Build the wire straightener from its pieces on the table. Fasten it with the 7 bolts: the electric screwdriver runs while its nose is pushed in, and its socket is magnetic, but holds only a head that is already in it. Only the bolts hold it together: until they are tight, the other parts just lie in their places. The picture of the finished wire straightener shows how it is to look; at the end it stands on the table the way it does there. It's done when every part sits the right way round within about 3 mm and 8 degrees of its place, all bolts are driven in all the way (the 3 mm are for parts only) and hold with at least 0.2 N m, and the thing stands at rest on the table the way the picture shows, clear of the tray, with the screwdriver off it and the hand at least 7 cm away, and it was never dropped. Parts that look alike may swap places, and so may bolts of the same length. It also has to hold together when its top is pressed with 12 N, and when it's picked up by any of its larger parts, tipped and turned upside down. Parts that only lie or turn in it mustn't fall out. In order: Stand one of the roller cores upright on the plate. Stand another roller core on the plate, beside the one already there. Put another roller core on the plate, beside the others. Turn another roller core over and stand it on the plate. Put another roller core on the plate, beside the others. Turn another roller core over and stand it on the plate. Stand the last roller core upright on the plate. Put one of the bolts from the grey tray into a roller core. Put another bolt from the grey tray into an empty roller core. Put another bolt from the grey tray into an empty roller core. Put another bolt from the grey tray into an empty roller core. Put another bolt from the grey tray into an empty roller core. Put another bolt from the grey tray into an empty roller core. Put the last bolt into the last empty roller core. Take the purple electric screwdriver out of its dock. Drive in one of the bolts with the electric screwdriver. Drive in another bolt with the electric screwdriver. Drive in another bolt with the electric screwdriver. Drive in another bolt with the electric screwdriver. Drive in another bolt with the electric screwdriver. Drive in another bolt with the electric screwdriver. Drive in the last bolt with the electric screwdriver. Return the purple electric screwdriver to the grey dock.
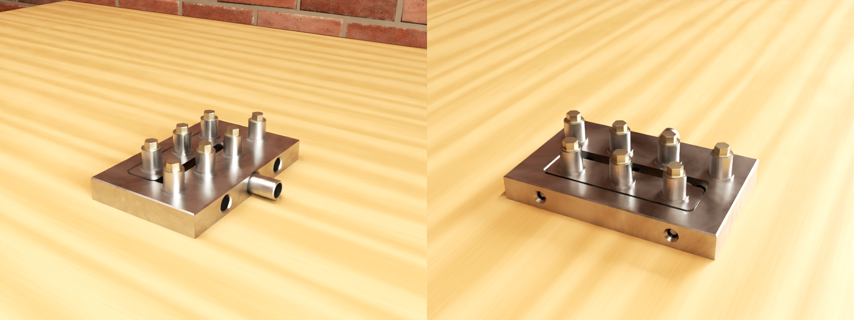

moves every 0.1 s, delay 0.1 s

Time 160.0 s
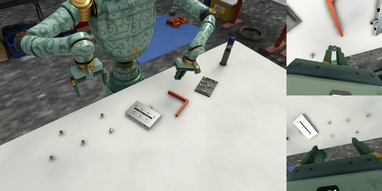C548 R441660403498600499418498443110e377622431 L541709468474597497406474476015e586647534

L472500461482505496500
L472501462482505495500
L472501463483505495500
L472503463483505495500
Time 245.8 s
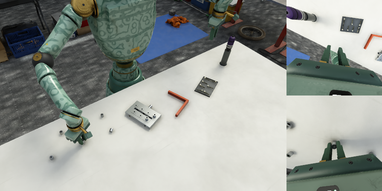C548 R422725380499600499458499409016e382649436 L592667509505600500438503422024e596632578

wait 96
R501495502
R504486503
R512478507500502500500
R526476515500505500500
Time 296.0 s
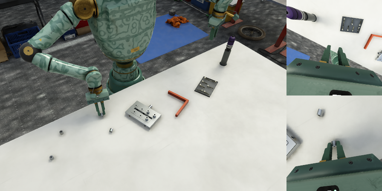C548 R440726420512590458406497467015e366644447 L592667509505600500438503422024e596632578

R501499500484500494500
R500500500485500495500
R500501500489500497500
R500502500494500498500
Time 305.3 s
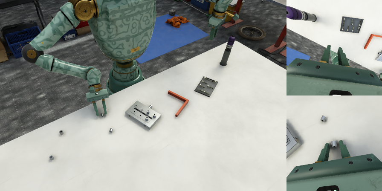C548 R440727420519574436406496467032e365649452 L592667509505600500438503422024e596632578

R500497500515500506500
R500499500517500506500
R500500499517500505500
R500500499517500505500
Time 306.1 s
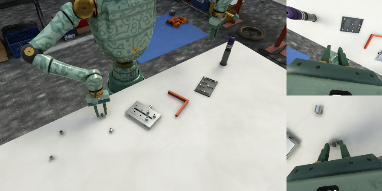C548 R440726420505597478406497466032e369645444 L592667509505600500438503422024e596632578

R500500500517500506500
R500500501517500505500
R500500501516500505500
R500500500516500506500
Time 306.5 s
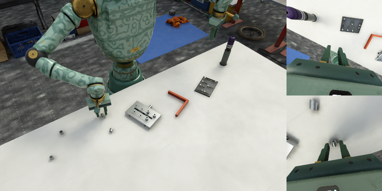C548 R440726420497600504406498466032e375647440 L592667509505600500438503422024e596632578

R500500501517500506500
R500500501517500506500
R500500500516500506500
R500499500516500506500
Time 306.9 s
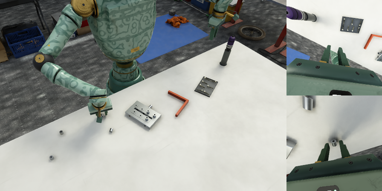C548 R440726420488595529406499465032e384650436 L592667509505600500438503422024e596632578

R500499500517500506500
R499500501517500506500
R500500500515500506500
R500500500514500505500
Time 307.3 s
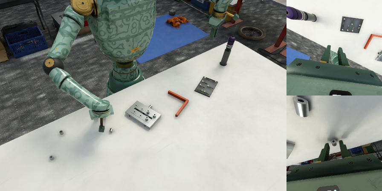C548 R440726420481583552406500465032e395653432 L592667509505600500438503422024e596632578

R500499500512500504500
R500499500508500503500
R500500500504500502500
hold
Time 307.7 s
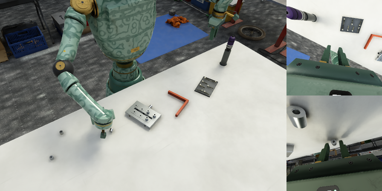C548 R440726420476571566406501465032e406654429 L592667509505600500438503422024e596632578

hold
hold
hold
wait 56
R499503501
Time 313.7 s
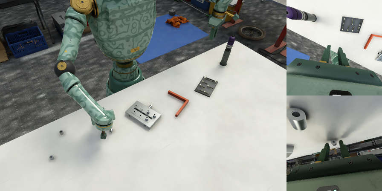C548 R440726420476570567406500465032e406655429 L592667509505600500438503422024e596632578

R498506502500500499468
R499504501
hold
hold
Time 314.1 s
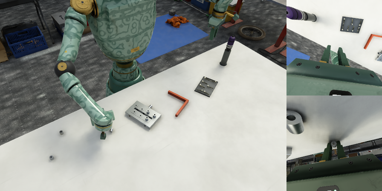C548 R439727421476570567406501465015e406655430 L592667509505600500438503422024e596632578

R500499500
R500496500
R500493500
R500492500
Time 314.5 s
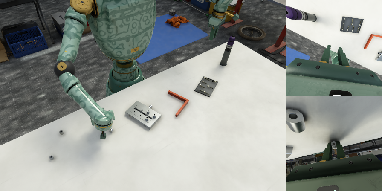C548 R439726420476571567406501465016e406655430 L592667509505600500438503422024e596632578

R500492500
hold
hold
hold
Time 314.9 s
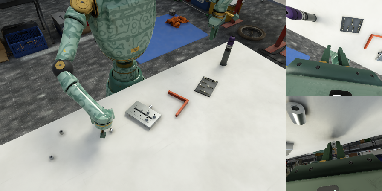C548 R440724420476571567406501465016e405653429 L592667509505600500438503422024e596632578

hold
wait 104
R501495501499500500500
R503487500497500499500
R506483499494500498500
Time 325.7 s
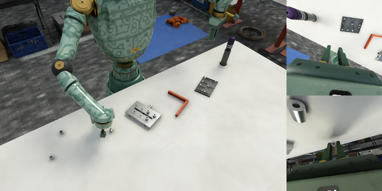C548 R440722420476572566406501465016e404653429 L592667509505600500438503422024e596632578

R512484500490500496500
R517487500486500495500
R519490500484500495500
R519493500484500495500
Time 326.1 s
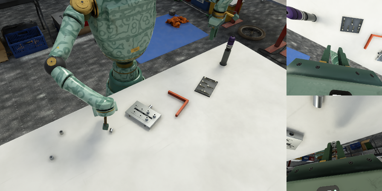C548 R446716420480583552406500465016e398649429 L592667509505600500438503422024e596632578

R519495499484500494500
R519495499483500494500
R519496500483500494500
R519497500483500494500
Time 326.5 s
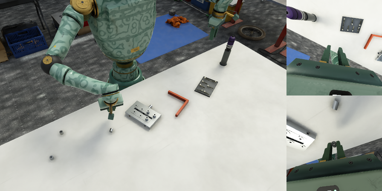C548 R454714419488595528406498465016e394648429 L592667509505600500438503422024e596632578

R519497499483500494500
R519497499484500494500
R519498500484500494500
R519499500483500494500
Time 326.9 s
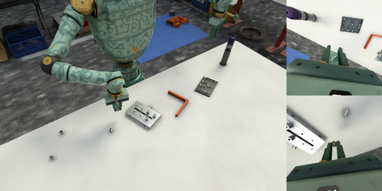C548 R463713419496600503406498465016e393649430 L592667509505600500438503422024e596632578

R519499499483500494500
R519499499484500494500
R519499500483500495500
R519500500483500495500e509516507
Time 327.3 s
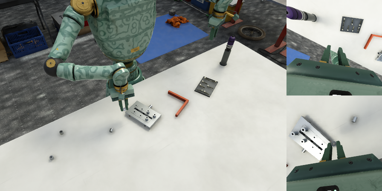C548 R472713418505597478406497466016e395653432 L592667509505600500438503422024e596632578

R520501500483500494500
R519501500483500494500
R519502500483500494500
R519503500483500494500
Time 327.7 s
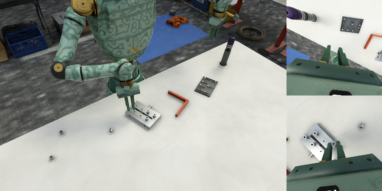C548 R480713418512588454406496467016e399660435 L592667509505600500438503422024e596632578

R518503499483500494500
R517506499484500495500
R516509500485499495500
R512510500489499496500
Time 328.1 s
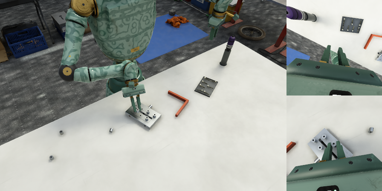C548 R489716417519573434405496468016e405667439 L592667509505600500438503422024e596632578

R505511500494500499500
R500510500498500500500
R499506500
R499504500e501498497
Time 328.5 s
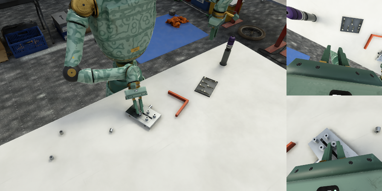C548 R491720417521567428405496468016e408671442 L592667509505600500438503422024e596632578

hold
R500501500
R500500500
hold
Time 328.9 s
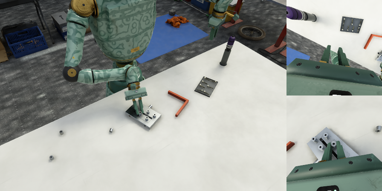C548 R491721417521567429405496468016e408670441 L592667509505600500438503422024e596632578

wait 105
R500500500501500500500
R500500499502500500500
R501500498503500500500
R501501499504500501500
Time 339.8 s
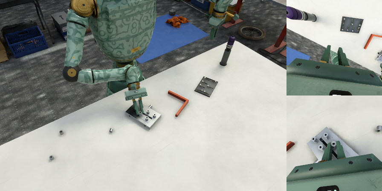C548 R491721417521568430405496468016e408670441 L592667509505600500438503422024e596632578

R501501499503500501500
R500501499502500500500
R500501500
hold
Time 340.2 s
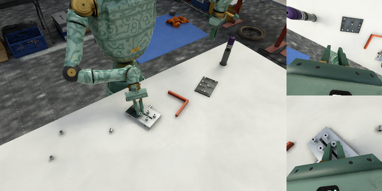C548 R492722416520571433405497468016e408669440 L592667509505600500438503422024e596632578

R500501501
hold
R499501500500500500514
R499501500500500500509
hold
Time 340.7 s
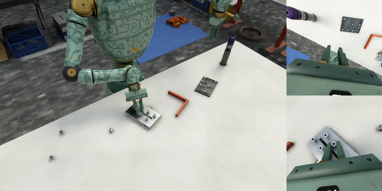C548 R492722416521571433405497468021e408669440 L592667509505600500438503422024e596632578

hold
hold
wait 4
Re490545557
hold
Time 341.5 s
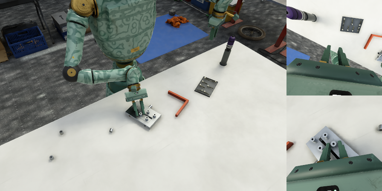C548 R493722416521571433406498467025e408669440 L592667509505600500438503422024e596632578

hold
hold
hold
hold
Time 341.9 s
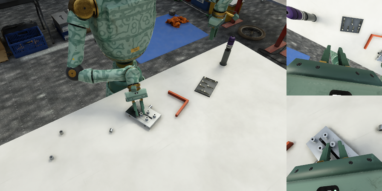C548 R492722416521571433405497468025e406681454 L592667509505600500438503422024e596632578

hold
hold
hold
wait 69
R500499500500500500476
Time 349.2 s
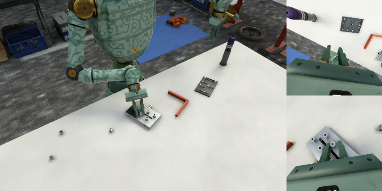C548 R492722416521571433405497468025e406681454 L592667509505600500438503422024e596632578

hold
hold
hold
hold
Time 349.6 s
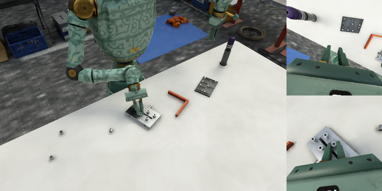C548 R492722416521571433405497468016e406681454 L592667509505600500438503422024e596632578

R500499500
hold
R500499500
hold
hold
R500499500
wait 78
R500500500
R500501500
R500500500500500500514
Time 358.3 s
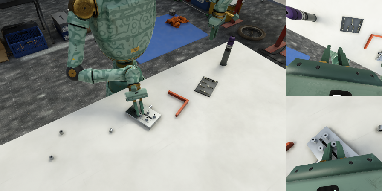C548 R492722416520571433405497468016e406681454 L592667509505600500438503422024e596632578

R499500501500500500509
hold
R500500500
hold
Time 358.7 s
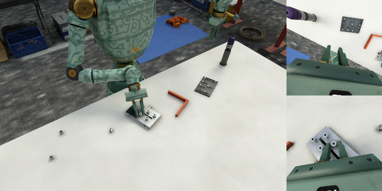C548 R492722416520571433405497468025e406681454 L592667509505600500438503422024e596632578

hold
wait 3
Re504524544
hold
R496501501
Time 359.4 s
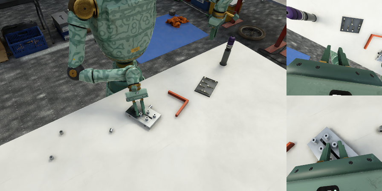C548 R493722416521571433405498468025e407685462 L592667509505600500438503422024e596632578

hold
hold
hold
hold
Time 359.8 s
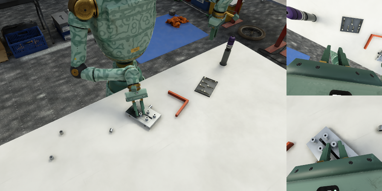C548 R492722416521571433405497468025e407687465 L592667509505600500438503422024e596632578

hold
hold
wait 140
R500497500
R500489500
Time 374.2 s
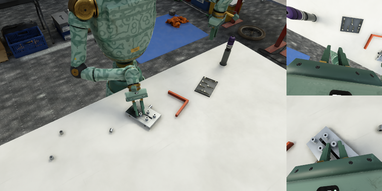C548 R492722416520571433405497468025e407687465 L592667509505600500438503422024e596632578

R496481498501500500500
R485476492503502500500
R473477484504503500500e483493493
R463482479506504499500
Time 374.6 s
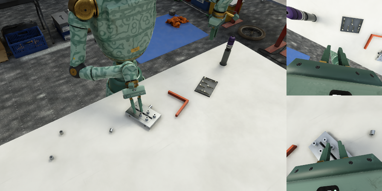C548 R487713414520573435405498470025e406686465 L592667509505600500438503422024e596632578

R457488476507506499508
R455492474507506500500e470484489
R455494474507506500500
R455495474508506500500
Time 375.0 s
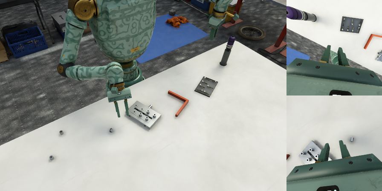C548 R468708403515579441403502477033e393681461 L592667509505600500438503422024e596632578

R455496475508506500500
R455498475507507501500
R454499475507507501500
R455500475507506501500
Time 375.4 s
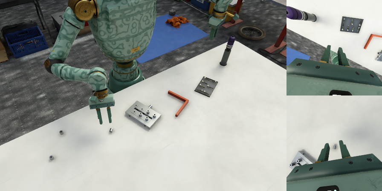C548 R448707392510586449401504487033e381672457 L592667509505600500438503422024e596632578

R455501474507507501500
R455502474507507501500
R455502474506507501500
R455504474506507501500
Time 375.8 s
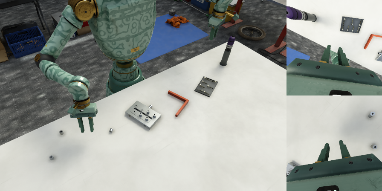C548 R428708380505591458400504497033e373663455 L592667509505600500438503422024e596632578

R456506475506507501500
R456506475506507502500
R456508476506507502500
R456512475506507502500
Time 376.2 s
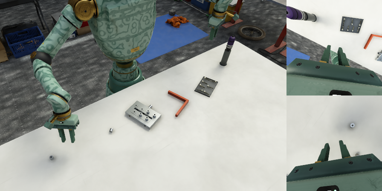C548 R409711369499594467400502508033e372658451 L592667509505600500438503422024e596632578

R459516476505506502500
R466521480504505502500
R476524486503504502500
R489521494
